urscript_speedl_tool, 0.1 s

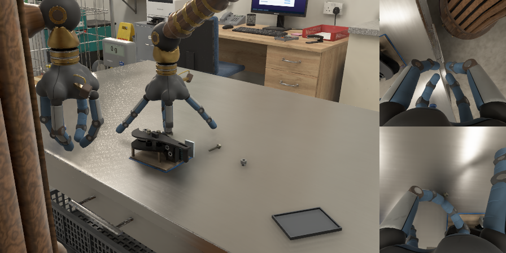R -63 472 1130, 0 100 -1, 14 -1 -99, 0, tips 0 -9 161, 141 0 162, 0 8 161, -141 0 162. L -265 380 858, 0 100 0, -18 0 -98, 29, tips 0 24 179, 24 0 179, 0 -24 179, -23 1 179. Base. Camera 488, 0 37 93, 100 -1 0

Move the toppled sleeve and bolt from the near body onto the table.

speedl(in_tool([0.000, 0.000, 0.000, 0.00, 0.00, 0.00]), a=5) # right
rq_move(255) # right
set_thumb([0.000, 0.034, -0.026]) # right
set_index([-0.017, 0.000, 0.015]) # right
set_middle([0.000, -0.037, -0.041]) # right
set_ring([0.035, 0.000, 0.034]) # right
speedl(in_tool([0.000, 0.000, 0.000, 0.00, 0.00, 0.00]), a=5) # left
rq_move(218) # left
set_thumb([0.000, 0.000, 0.000]) # left
set_index([0.000, 0.000, 0.000]) # left
set_middle([0.000, 0.000, 0.000]) # left
set_ring([0.000, 0.000, 0.000]) # left
set_base([0.000, 0.000, 0.00])
